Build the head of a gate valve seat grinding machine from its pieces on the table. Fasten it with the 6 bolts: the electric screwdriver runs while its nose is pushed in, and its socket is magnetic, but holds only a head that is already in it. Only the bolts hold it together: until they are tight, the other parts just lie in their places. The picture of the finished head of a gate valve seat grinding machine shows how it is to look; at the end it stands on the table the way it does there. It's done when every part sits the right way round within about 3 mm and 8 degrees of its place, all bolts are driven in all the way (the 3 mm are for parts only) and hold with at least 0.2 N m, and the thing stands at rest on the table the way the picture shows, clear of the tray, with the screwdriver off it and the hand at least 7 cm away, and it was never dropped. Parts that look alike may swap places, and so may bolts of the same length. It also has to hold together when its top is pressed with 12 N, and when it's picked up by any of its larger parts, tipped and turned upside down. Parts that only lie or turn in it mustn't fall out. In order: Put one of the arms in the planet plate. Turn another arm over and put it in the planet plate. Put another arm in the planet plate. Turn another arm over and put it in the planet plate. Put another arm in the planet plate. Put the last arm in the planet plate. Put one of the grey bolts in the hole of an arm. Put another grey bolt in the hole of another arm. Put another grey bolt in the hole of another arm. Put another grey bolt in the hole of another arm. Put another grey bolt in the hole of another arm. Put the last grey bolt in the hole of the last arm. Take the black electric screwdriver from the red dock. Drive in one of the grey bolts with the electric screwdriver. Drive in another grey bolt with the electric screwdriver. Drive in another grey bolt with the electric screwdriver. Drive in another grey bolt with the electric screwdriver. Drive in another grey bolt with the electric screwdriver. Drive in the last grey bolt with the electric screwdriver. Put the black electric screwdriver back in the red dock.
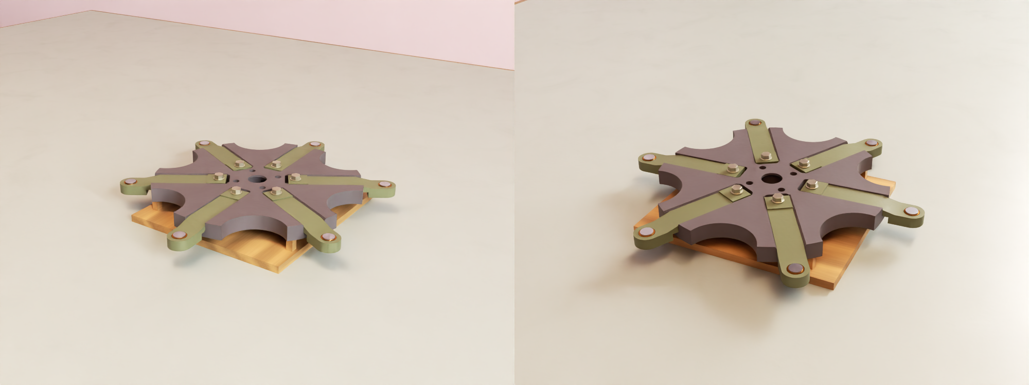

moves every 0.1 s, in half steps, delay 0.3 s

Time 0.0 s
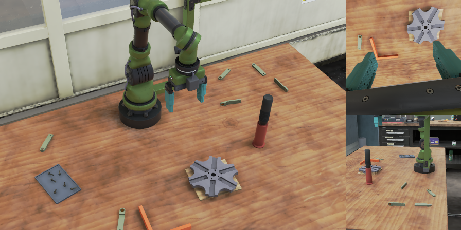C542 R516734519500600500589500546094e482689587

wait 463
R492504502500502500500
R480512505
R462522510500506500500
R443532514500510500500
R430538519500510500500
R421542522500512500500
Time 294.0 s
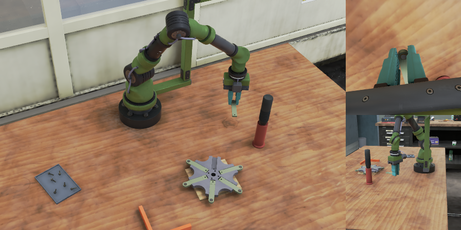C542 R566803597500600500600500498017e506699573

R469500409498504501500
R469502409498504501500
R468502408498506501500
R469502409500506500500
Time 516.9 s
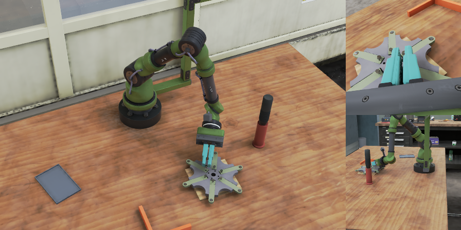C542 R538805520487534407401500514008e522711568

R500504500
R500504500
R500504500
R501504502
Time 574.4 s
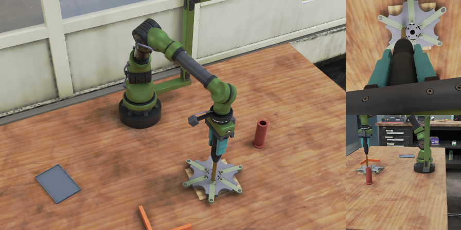C542 R543772509500600500454500589036e486699560

R498506501
hold
R500502500
hold
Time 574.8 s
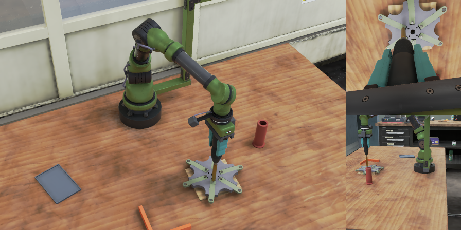C542 R543773509500600499454501589036e486699560

R500504500
hold
R498506501
hold
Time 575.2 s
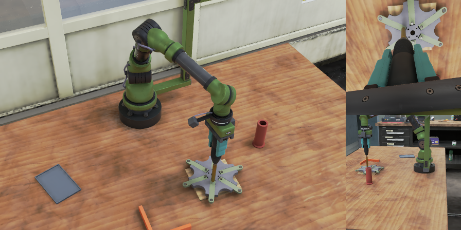C542 R543773509500600499454500589036e486699560

R500506500
hold
hold
hold
R500506500
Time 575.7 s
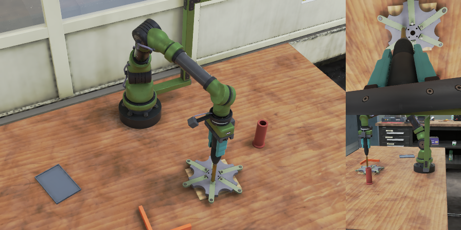C542 R543773509500600499454500589036e486699560

R500508500
hold
hold
hold
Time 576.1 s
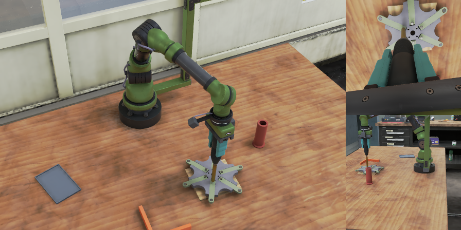C542 R543774509500600500454500589036e486699560

R498508501
hold
hold
R500508500
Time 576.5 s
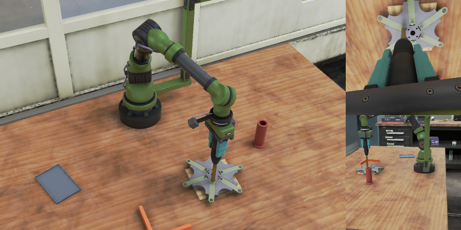C542 R543774509500600500454500589036e486699560

hold
hold
hold
R500508500
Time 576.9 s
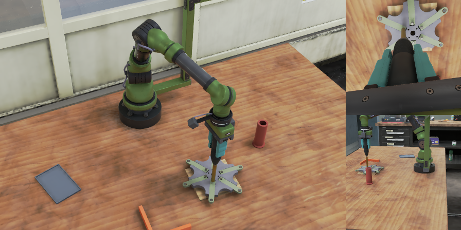C542 R543774509500600499454500589036e486699560

hold
R500508500
hold
R500508500
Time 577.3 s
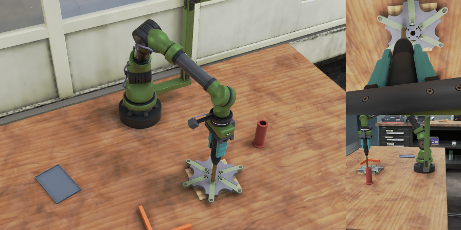C542 R543774509500600500454500589036e486700560

hold
R500508500
hold
R498508501
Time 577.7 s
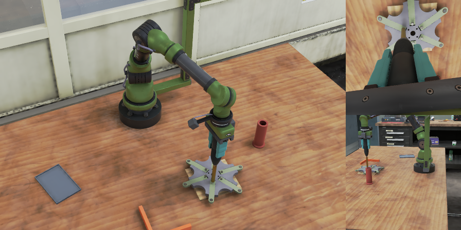C542 R543775509500600500454500589036e487700559

hold
R500508500
R500508500
hold
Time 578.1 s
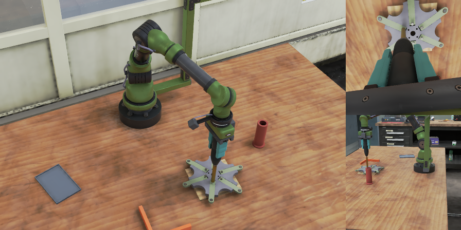C542 R543775509500600499454500589036e486699560

hold
R500508500
hold
hold
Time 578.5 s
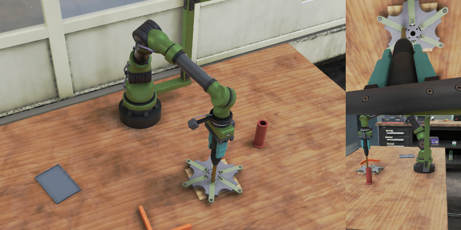C542 R543775509500600500454500589036e487700559

R500508500
hold
hold
R500508500
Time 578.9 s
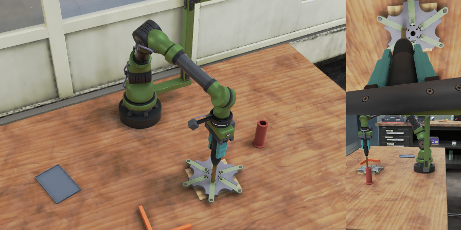C542 R543775509500600500454500589036e487700559

hold
hold
R498508501
hold
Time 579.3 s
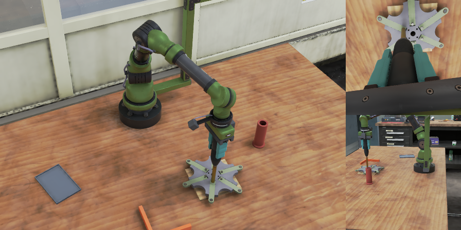C542 R543775509500600500454500589036e487700559

hold
hold
hold
hold
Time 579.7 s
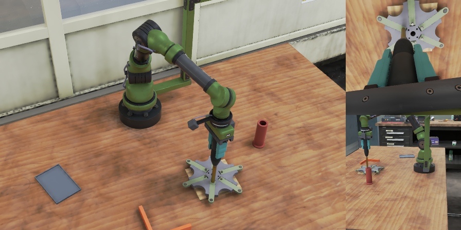C542 R543775509500600500454500589036e486700559

hold
hold
hold
hold
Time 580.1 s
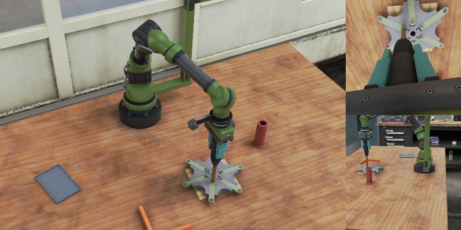C542 R543775509500600500454500589036e486700559

hold
hold
hold
hold
hold
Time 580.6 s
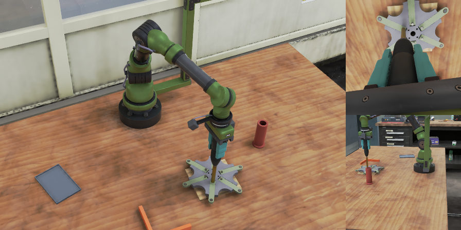C542 R543775509500600500454500589036e486700559

hold
hold
hold
R500500500
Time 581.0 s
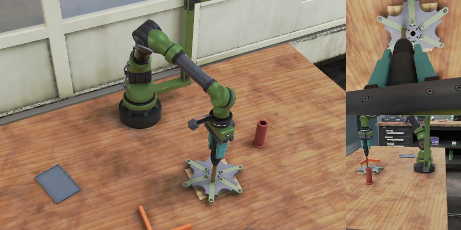C542 R543775509500600500454500589036e486700559

R500490500
R498480501
R498470504
R489470509
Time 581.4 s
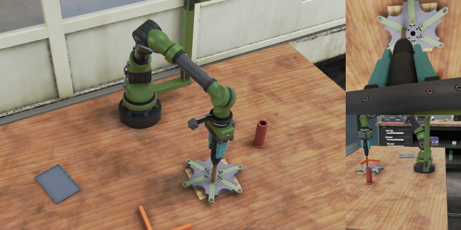C542 R543774509500600500454500589036e486699560

R481482515
R474492519
R473498518
R481504511
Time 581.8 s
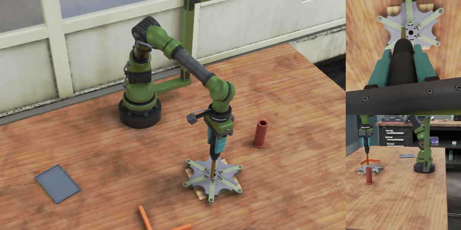C542 R540770512500600499454500589036e485697563

R491508508
hold
hold
R500498500
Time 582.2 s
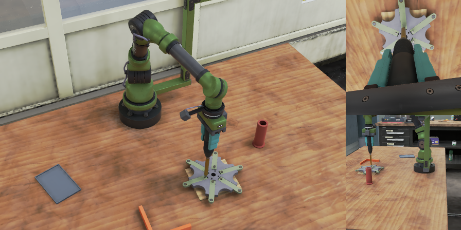C542 R537771514500600500454500589036e483695567

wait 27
R500500500
R500504500
R500506500
R500504500
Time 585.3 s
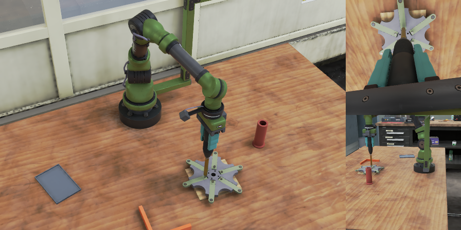C542 R537771514500600500454500589036e483695567

R500504500
hold
R499504498
R497506499
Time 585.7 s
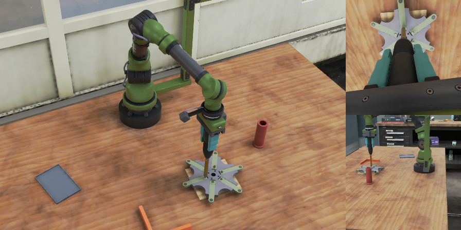C542 R537772514500600499454500589036e483695567

hold
R498506501
R500508500
hold
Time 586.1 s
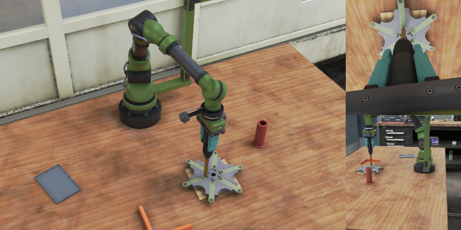C542 R537772514500600500454500589036e483695566

R498508501
hold
hold
R500506500
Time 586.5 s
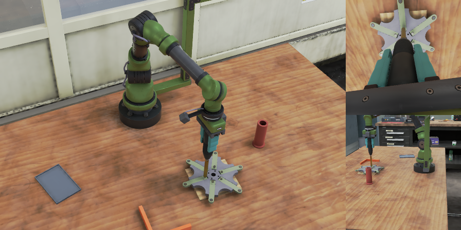C542 R537773514500600500454500589036e483695566

hold
hold
hold
R500506500
hold
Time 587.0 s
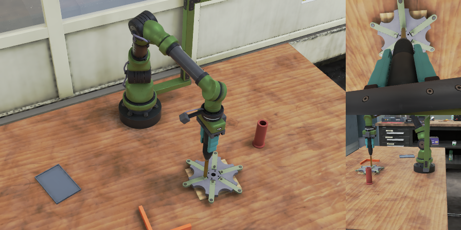C542 R537773514500600500454500589036e483696566

R498508501
hold
hold
R500506500
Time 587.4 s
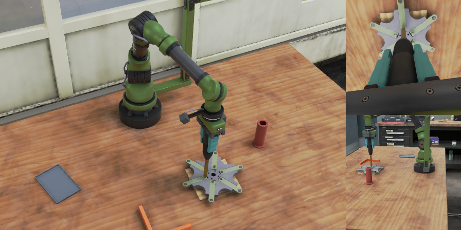C542 R537774514500600500454500589036e483696566

R500508500
hold
hold
hold
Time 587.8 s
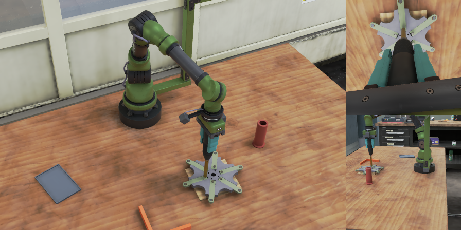C542 R537774514500600500454500589036e483696566

hold
R500508500
hold
R498508501
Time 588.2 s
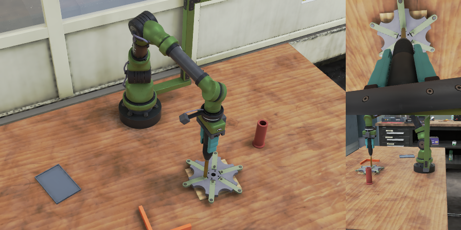C542 R537774514500600500454500589036e483696566

hold
R500508500
R500508500
hold
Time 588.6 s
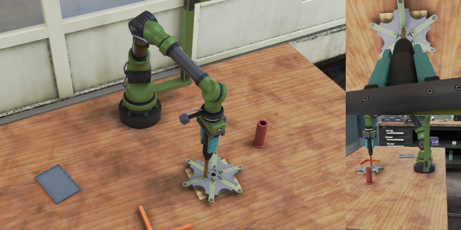C542 R537774514500600500454500589036e483696566

hold
hold
hold
R498508501
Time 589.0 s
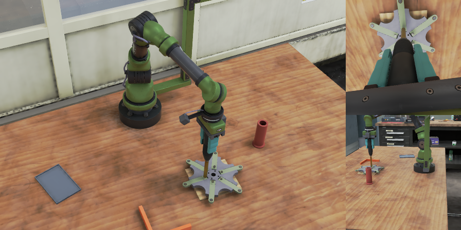C542 R537775514500600500454500589036e483696566

hold
hold
R500508500
hold
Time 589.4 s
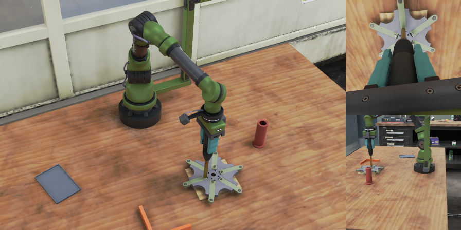C542 R537775514500600500454500589036e483696566

hold
hold
hold
R498508501
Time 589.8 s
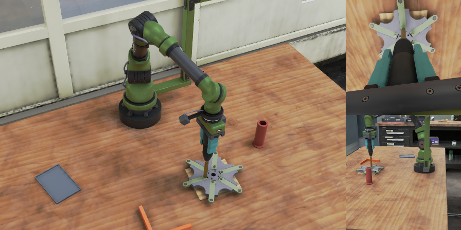C542 R537775514500600500454500589036e483696566

hold
hold
R500508500
hold
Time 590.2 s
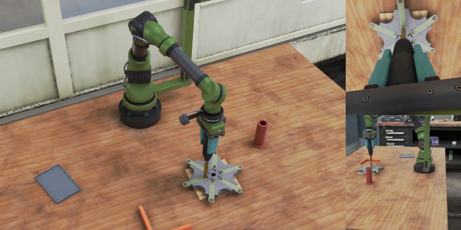C542 R537775514500600500454500589036e483696566

hold
hold
hold
hold
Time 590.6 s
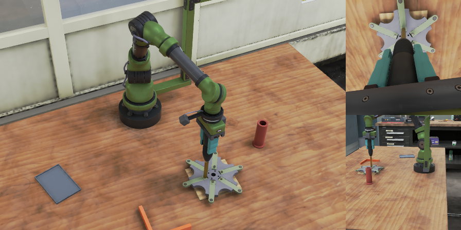C542 R537775514500600500454500589036e483696566

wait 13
R500504500
R498494501
R498484501
R499476503
R501468506
R502476520
R503486529
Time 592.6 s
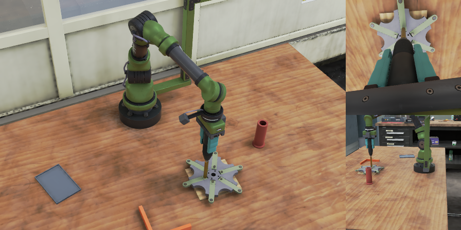C542 R537774514500600499454501589036e483695567

R505494532
R504500528
R504506519
R501508506
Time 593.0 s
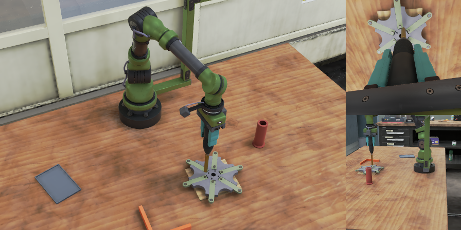C542 R537769519500600499454500589036e482693571

R499504503
hold
R500498500
hold
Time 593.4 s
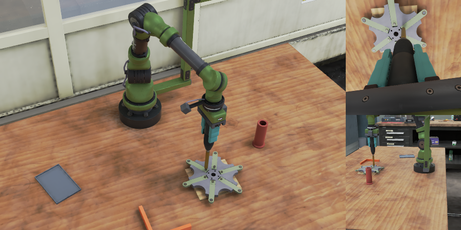C542 R538771522500600500454500589036e482693573

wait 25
R500500500
R500502500
R500504500
R501506502
R501506502
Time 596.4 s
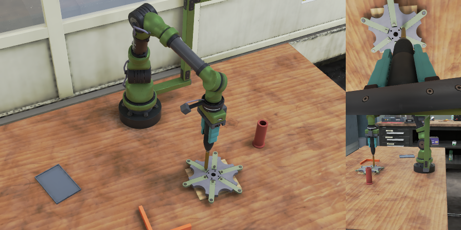C542 R537771522500600500454500589036e482693573

hold
R501506502
hold
R500506500
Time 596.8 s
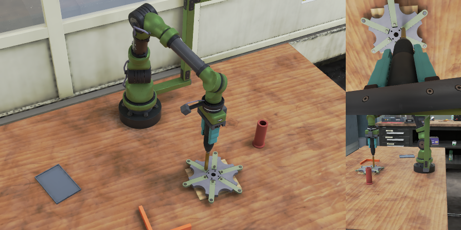C542 R538772522500600499454501589036e483693573

R498506501
R499508503
R501508502
R501508502
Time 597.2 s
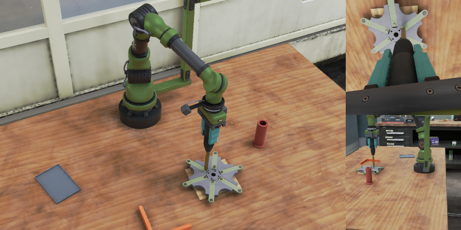C542 R538772522500600499454501589036e483693572

hold
R499508503
hold
R499508503
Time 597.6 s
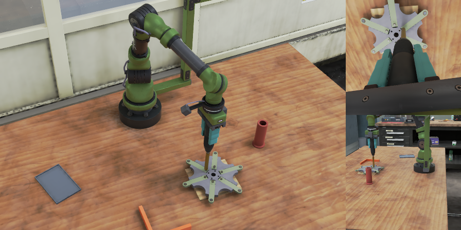C542 R538773522500600499454501589036e483693572

hold
R499510503
hold
R498510501
hold
R501510502
R501512502
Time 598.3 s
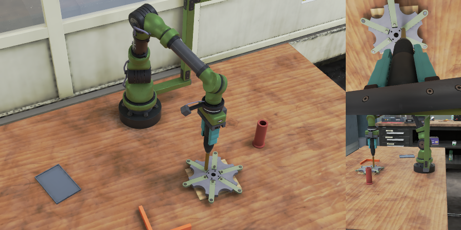C542 R538773522500600499454501589036e483693572

hold
hold
R499514503
hold
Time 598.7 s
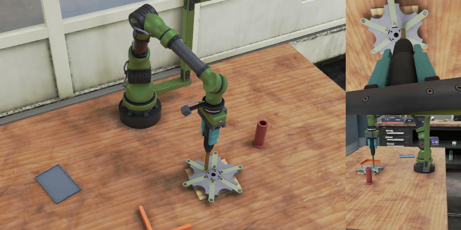C542 R538773522500600499454501589036e483693572

hold
R498498501
hold
hold
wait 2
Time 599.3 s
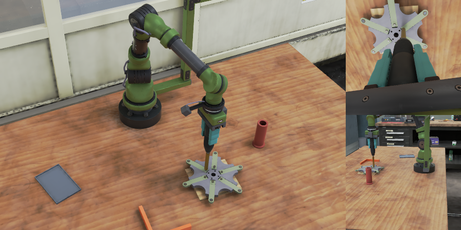C542 R538772522500600499454501589036e483693572

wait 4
R500498500
R501494502
R499490503
R500486500
R500486500
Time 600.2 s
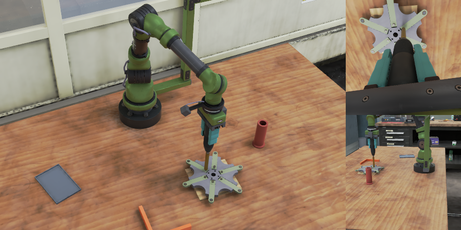C542 R538773522500600500454500589036e483693572

hold
hold
hold
hold
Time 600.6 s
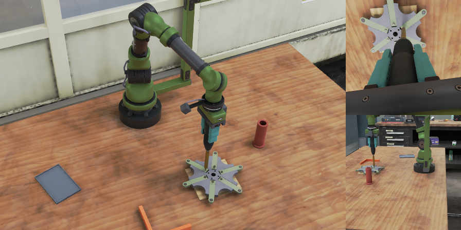C542 R538771522500600500454500589036e482693573

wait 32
R499502498
R499504498
R500506500
R500504500
R500502500
R500500500
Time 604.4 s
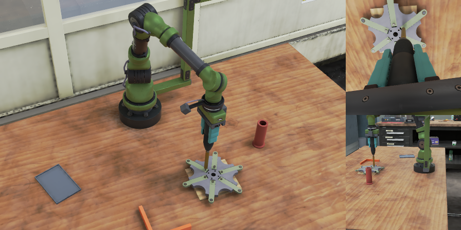C542 R537772522500600500454500589036e483693573

R500500500
R500502500
hold
R500502500
